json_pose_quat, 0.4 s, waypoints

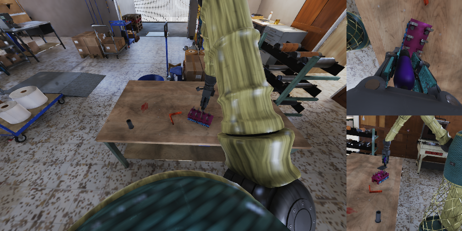R 627 -571 1017, 1 1 -100, 57 -82 0, 29. Base. Head -27 47. Camera 121 -36 1619, 61 -31 -73, -45 -89 0
{"arm": {"position": [0.627, -0.571, 1.017], "rotation": [0.003, -0.954, -0.300, -0.004], "gripper": 0.029}, "base": [0.000, 0.000, 0.000], "head": [-0.471, 0.819]}

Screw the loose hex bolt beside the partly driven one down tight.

{"arm": {"position": [0.628, -0.570, 1.011], "rotation": [0.004, -0.954, -0.300, -0.007], "gripper": 0.015}}
